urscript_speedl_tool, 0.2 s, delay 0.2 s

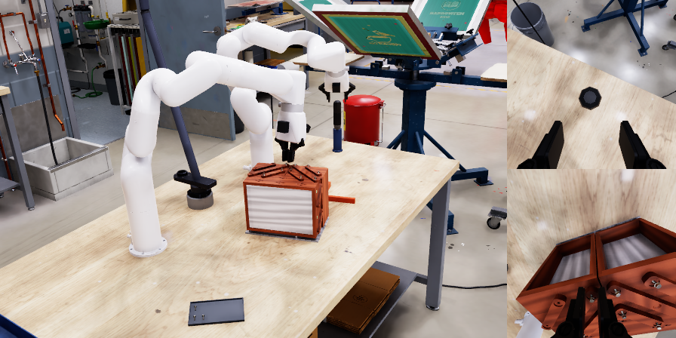R 75 671 1694, -13 98 -14, 78 1 -63, 14. L 322 637 2252, 9 87 49, 98 0 -18, 62. Camera 907, -3 39 92, 100 7 0

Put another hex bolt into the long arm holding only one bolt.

speedl(in_tool([-0.005, 0.058, -0.059, 0.12, 0.00, 0.56]), a=5) # right
rq_move(180) # right
speedl(in_tool([0.000, 0.000, 0.000, 0.00, 0.00, 0.00]), a=5) # left
rq_move(76) # left
